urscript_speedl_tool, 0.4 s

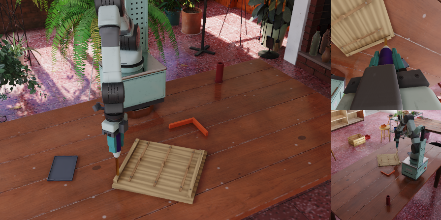R -165 902 1172, 0 100 -1, -46 -1 -89, 35. Camera 1068, 1 54 84, 100 -2 0

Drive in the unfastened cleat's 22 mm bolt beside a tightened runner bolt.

speedl(in_tool([0.000, 0.000, 0.004, 0.00, 0.00, 0.00]), a=5)
rq_move(186)
